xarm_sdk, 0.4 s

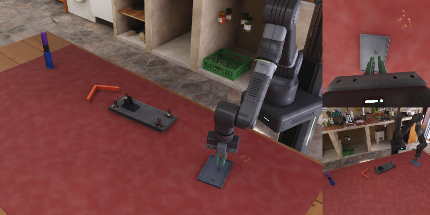R 529 184 53, 0 0 -100, -70 71 0, 10. Base. Camera 1177 883 971, -40 -71 -59, -87 49 0
arm.set_servo_cartesian([529.4, 184.0, 53.2, -179.9, 0.0, -135.3])
arm.set_gripper_position(79)
base.move(0.0, 0.0, 0.0)

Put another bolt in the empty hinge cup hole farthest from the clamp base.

arm.set_servo_cartesian([528.5, 183.4, 49.1, -180.1, 0.0, -135.3])
base.move(-0.1, 0.2, 0.0)
